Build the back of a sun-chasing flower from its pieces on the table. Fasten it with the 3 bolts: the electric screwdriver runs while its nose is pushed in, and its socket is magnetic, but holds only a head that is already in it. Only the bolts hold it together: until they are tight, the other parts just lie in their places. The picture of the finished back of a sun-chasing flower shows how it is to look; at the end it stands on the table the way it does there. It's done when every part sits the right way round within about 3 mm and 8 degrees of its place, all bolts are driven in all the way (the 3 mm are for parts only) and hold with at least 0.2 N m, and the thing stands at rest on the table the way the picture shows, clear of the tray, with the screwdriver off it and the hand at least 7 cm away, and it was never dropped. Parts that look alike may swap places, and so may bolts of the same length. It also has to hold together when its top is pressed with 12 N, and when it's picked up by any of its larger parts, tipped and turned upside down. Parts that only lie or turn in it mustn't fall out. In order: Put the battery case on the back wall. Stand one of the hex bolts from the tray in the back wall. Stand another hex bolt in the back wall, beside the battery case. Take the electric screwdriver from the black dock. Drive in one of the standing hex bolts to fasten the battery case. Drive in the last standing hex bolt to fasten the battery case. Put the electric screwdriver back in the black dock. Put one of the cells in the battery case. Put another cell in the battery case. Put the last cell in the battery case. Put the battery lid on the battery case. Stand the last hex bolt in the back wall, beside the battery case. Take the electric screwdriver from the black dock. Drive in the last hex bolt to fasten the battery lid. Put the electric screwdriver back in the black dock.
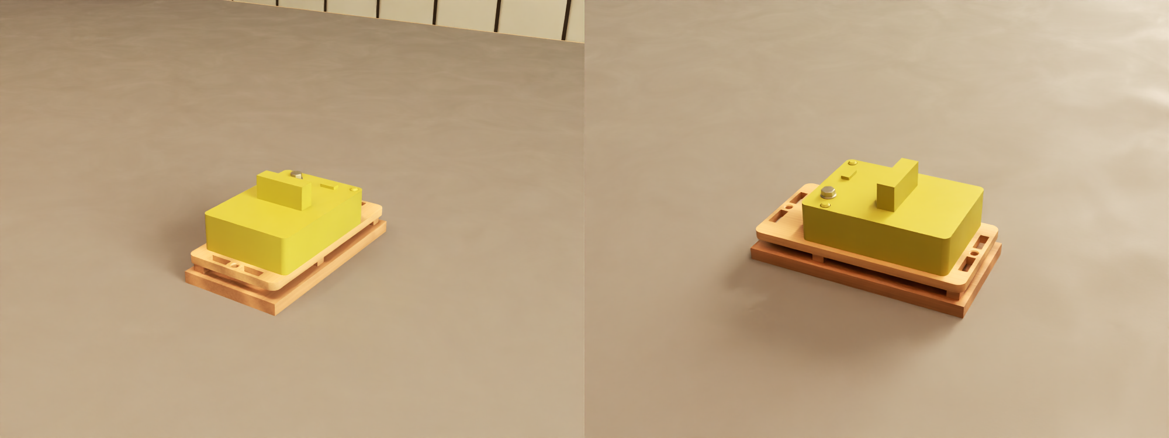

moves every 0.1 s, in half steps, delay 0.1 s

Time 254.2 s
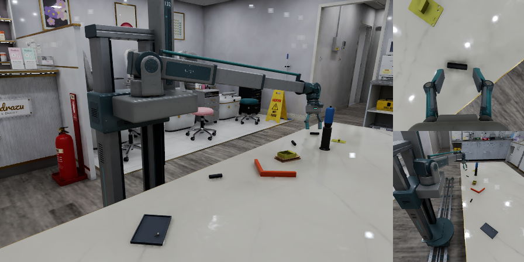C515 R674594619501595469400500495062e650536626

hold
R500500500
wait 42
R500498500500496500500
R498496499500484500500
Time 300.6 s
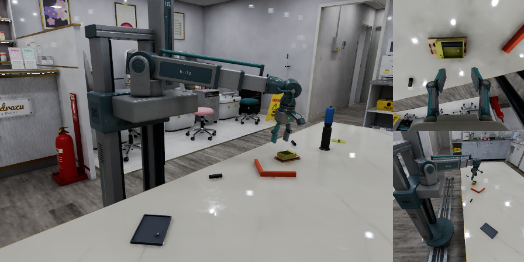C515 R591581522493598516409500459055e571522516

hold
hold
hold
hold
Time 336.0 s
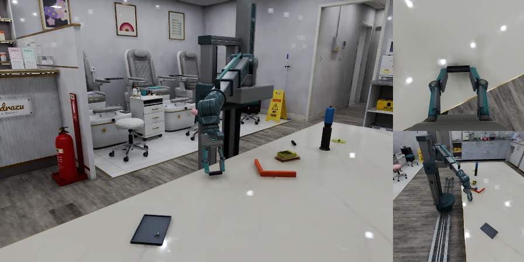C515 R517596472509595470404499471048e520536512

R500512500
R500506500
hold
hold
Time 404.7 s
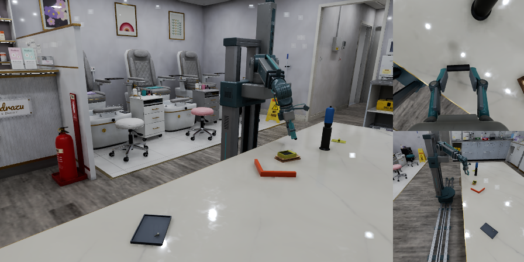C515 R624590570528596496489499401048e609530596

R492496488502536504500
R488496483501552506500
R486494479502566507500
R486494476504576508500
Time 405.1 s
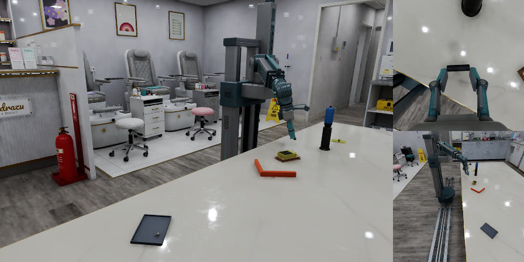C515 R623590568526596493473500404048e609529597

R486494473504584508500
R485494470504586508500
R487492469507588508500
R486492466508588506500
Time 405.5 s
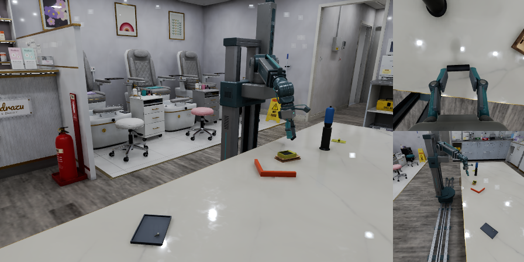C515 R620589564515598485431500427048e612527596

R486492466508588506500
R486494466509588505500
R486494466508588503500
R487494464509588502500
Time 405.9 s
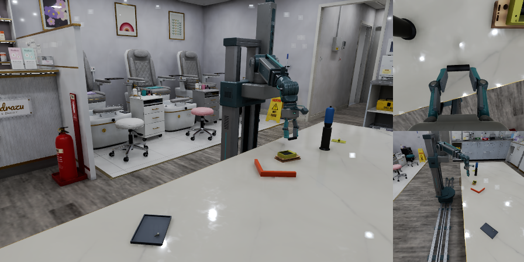C515 R618588559506599485408500461048e614526593

R487492462509588502500
R486492460510588500500
R486492460510588500500
R484492459510588497500
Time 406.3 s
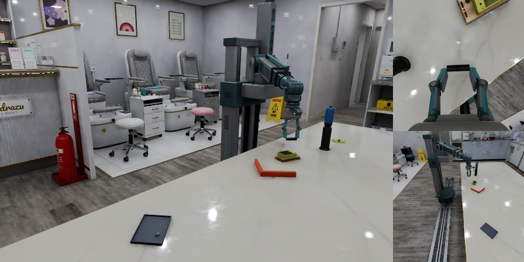C515 R616587553498599489401500514048e616525582

R484492459508588496500
R484494459508588496500
R484494459508588493500
R484494459508588493500
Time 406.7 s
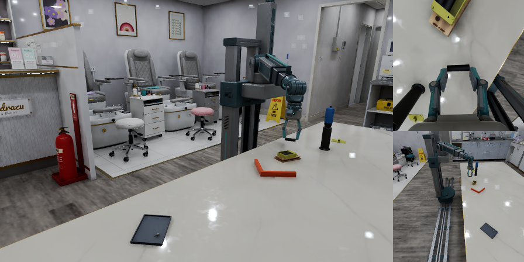C515 R613586547497600495415500553048e615525575

R481494457506588492500
R481492457506586492500
R479494455505586491500
R480492458505586491500
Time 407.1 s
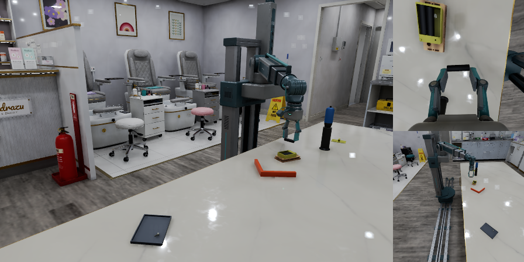C515 R610584540500600500453500589048e610524564

R478492457502588491500
R478492457502588491500
R478492457500588490500
R478494457497588490500
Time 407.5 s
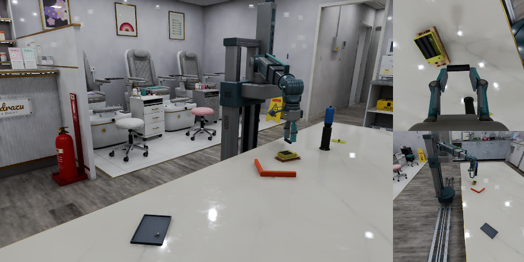C515 R607583534505600501493500600048e606523559

R474494459497588490500
R474494459495588491500
R476494460495588491500
R474494462493586492500
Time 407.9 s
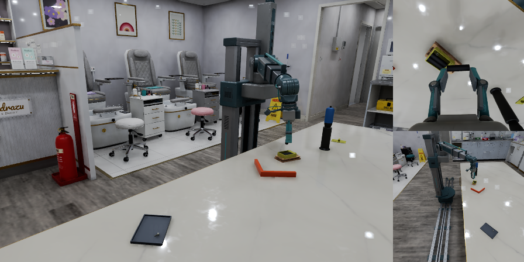C515 R604582528509599496540500592048e601523554

R476494463493586492500
R476498466493580492500
R478508470494572495500
R483516476495556496500
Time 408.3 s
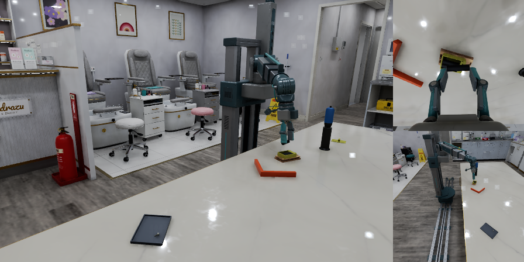C515 R600582522510599488577500564048e597522553

R488524483496540499500
R493526489
R495522493498512499500
R497518498
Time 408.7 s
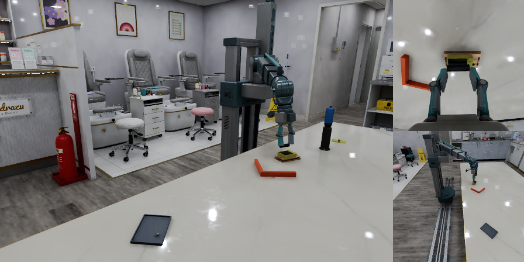C515 R598585519508598483591500542048e596526552

hold
R500508500
hold
hold
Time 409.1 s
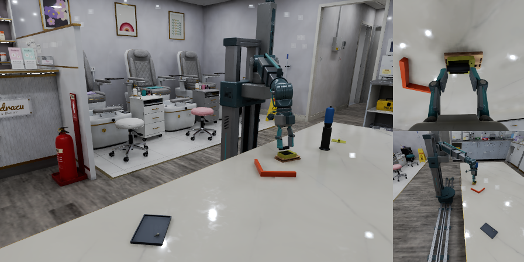C515 R597587519508598483591499541048e596527552

R500500500
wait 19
R500502500502500497500
R500504500503500492500
R498506499506500489500
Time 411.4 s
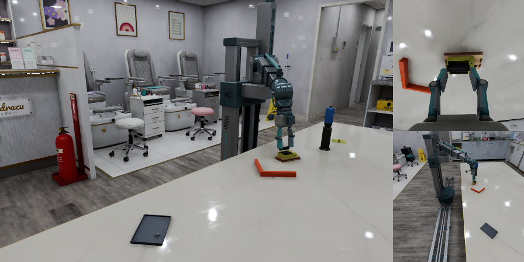C515 R598587519509598483591499541048e596527552

R497508500506500487500
R498508499506500489500
R500510500505500491500
R500508500
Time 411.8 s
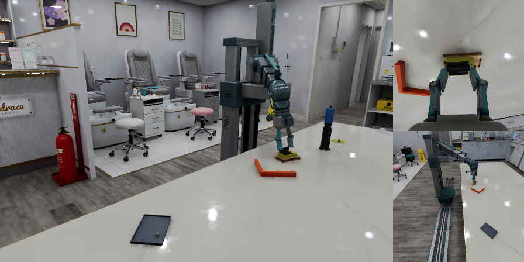C515 R597588519515598487591491541048e592529550

R497508500501500498500
hold
R497502500499500502500
R498502499498500506500
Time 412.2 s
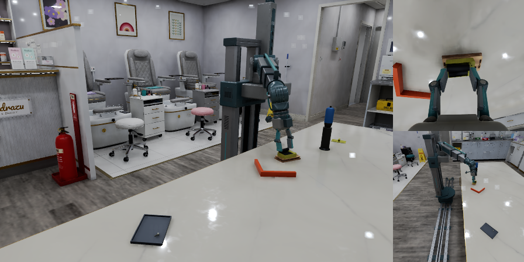C515 R597590519516598487591490540048e591530549

R500502500495500509500
R502502501494500511500
R502502501494500511500
R502502501495500509500
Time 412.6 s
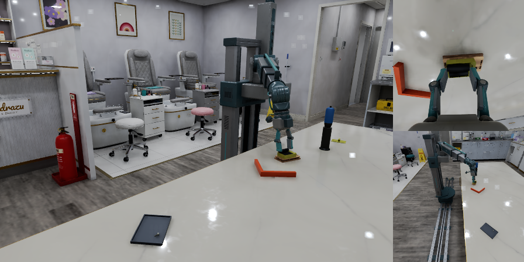C515 R597590518513598486591494541048e593530550

R500504500497500508500
R500506500
R500508500
R500508500
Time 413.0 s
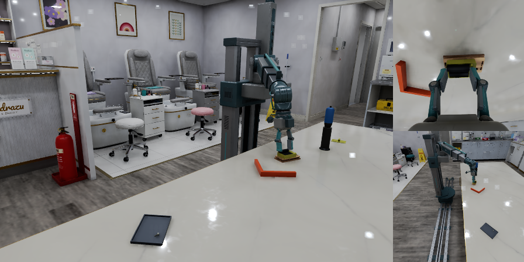C515 R597590519509598484591499541048e595530552

R500508500
hold
hold
hold
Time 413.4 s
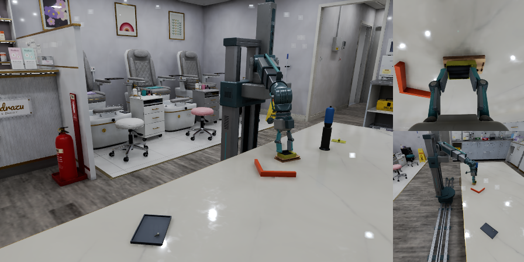C515 R597592519508598483591499541048e595531552

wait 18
R500500500500500500514
R500500500500500500507
hold
hold
hold
hold
hold
hold
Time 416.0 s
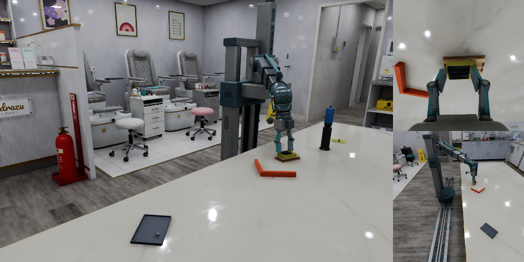C515 R597592519508598483591499541056e595531552

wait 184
R500496500
R500488500
R503476502
R504460508502496501500
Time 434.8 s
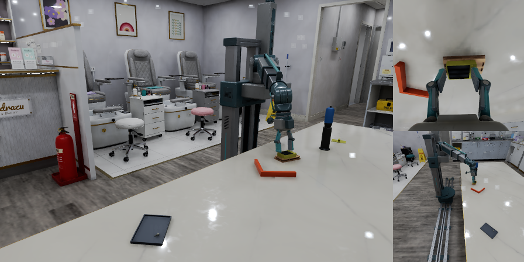C515 R597591519508598483591499541055e595531552

R513452523502488501469
R523452541502476501500
R539462567502462501500
R553476591503448502500
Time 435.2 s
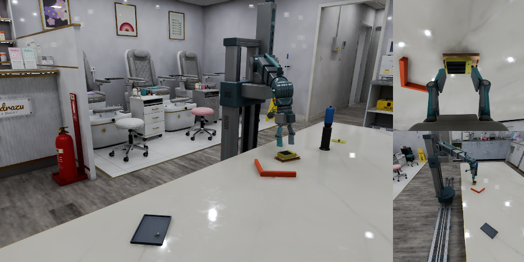C515 R599584523509598485588499547052e598524556

R563486607505440504500
R570496617505434504500
R572500621505430504500
R575504624503430505500
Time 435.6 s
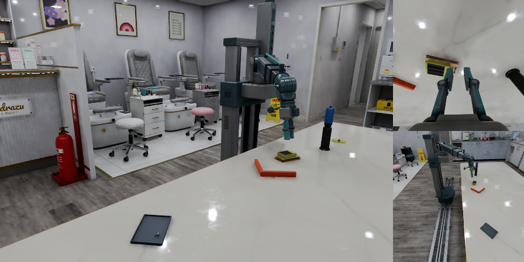C515 R609582539511599490569500573024e606522571

R576502627503430505500
R577502628503430505500
R579502622503428505500
R588502611502428504500
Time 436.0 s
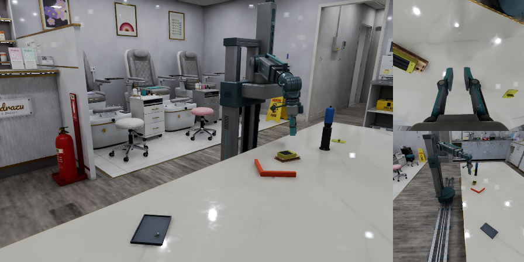C515 R621582558510599495536500593024e616521587

R602504594502428504500
R615504574502430504500
R628504554501430506500
R637502537501430506500
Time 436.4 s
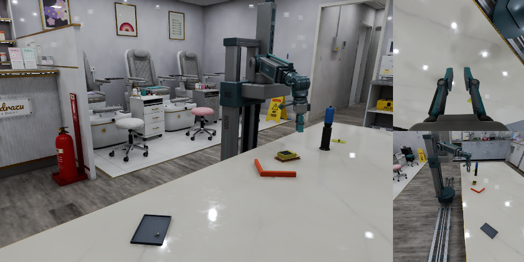C515 R637583573508600500498500600024e631521597

R641502528499430504500
R644502525499430504500
R645502523499428504500
R645502523498428503500
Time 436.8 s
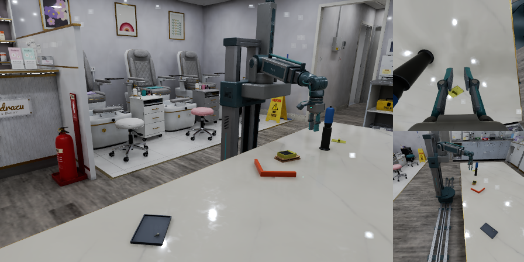C515 R659583577504600502461500592024e651522599

R643504522498430503500
R639508521498434503500
R624516517498442503500
R601528514497452500500
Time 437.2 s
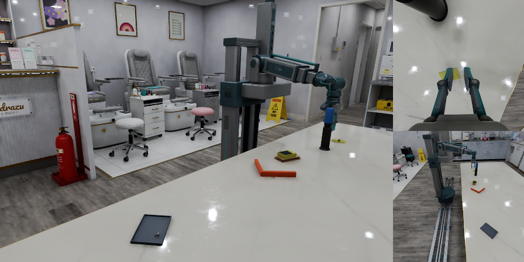C515 R678583580501600501433500574024e666522601

R571536510498466499500
R542542508
R521538506
R508530503500496500500
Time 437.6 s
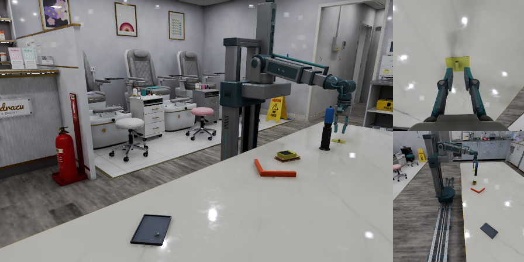C515 R692588582500600500418500558024e678526602

R503518500
R500512500
hold
R500504500
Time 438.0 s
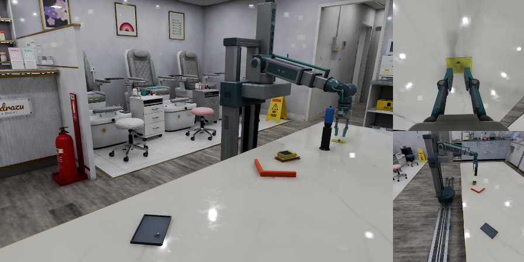C515 R693592582500600500417500556024e679530602

hold
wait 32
R500502500
R500506500
R500514500500498500500
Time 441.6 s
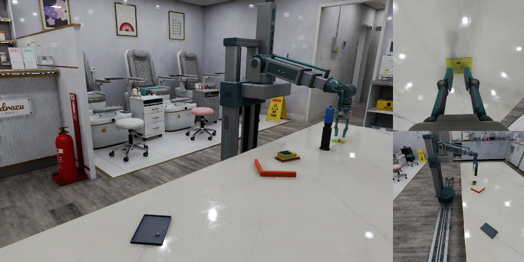C515 R693593582500600500417500556024e679530602

R502522501500496500500
R502526501
R502526501
R499522502500498500500
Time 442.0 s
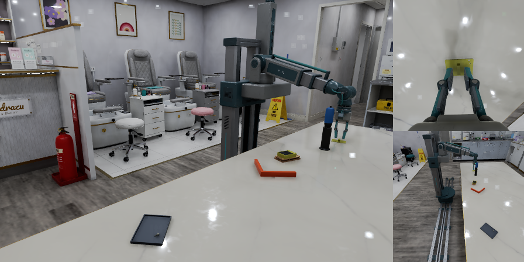C515 R693596582500600500417500555024e679533602

R499514502
R499508502
R500504500
hold
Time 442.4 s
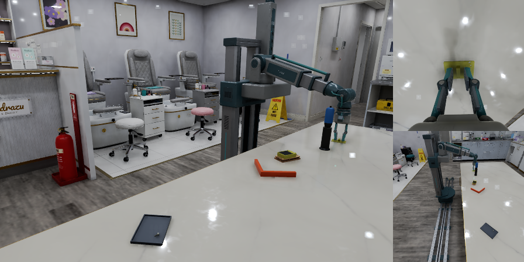C515 R693598583500600500416500555024e679535602

hold
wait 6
R500500500500500500476
hold
hold
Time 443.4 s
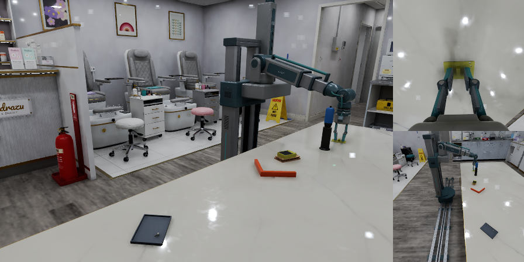C515 R693599582500600500416500555021e679535602

hold
hold
hold
hold
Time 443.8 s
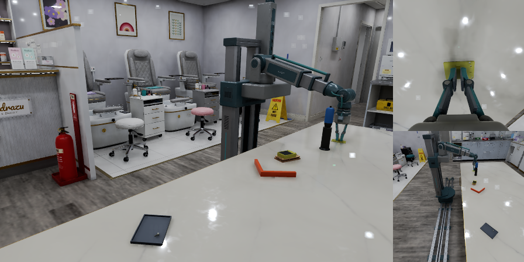C515 R693599582500600500416500555007e679535602

hold
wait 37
R500494500
R500484500
R500468500
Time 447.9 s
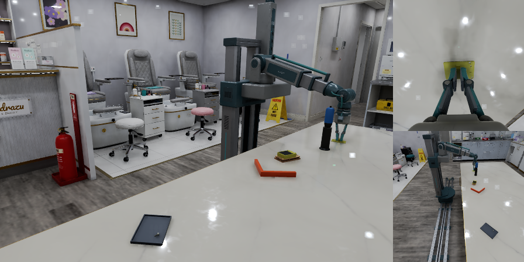C515 R693598582500600500416500555007e679535602

R502450501
R499438494500504500500
R497432482500510500500
R485440458500520500500
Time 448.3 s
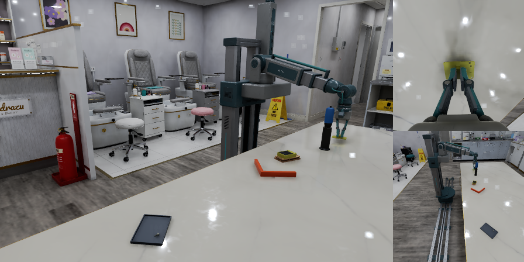C515 R693592582500600500416500555007e679530602

R475454432500530500500
R466472404500542500500
R460486384500552500500
R456496373500558500500
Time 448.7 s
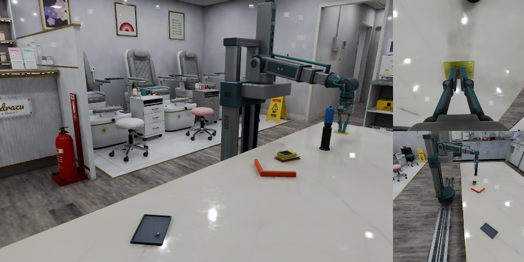C515 R689583572501600500427500568007e675523590

R455500370500562500500
R453500370500562500500
R451500369499564502500
R451500366499562502500
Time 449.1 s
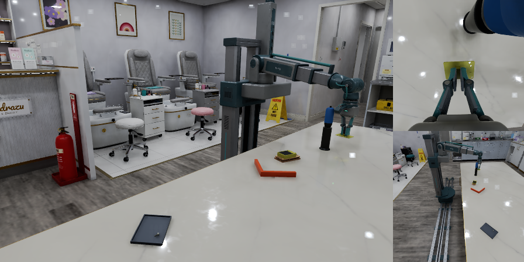C515 R683583554501600501450500586007e672523576

R452498362499562502500
R448498366500562500500
R442496374500564500500
R427496396500564500500
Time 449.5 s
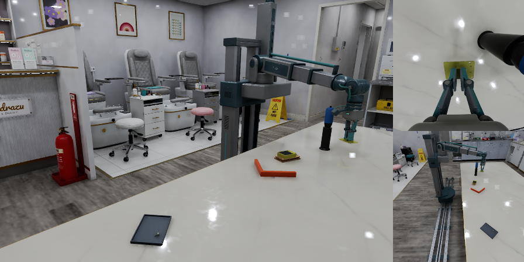C515 R675583533501600501481500598007e666523556

R414498416499562502500
R397500443499562502500
R381500467499562502500
R367500484499562502500
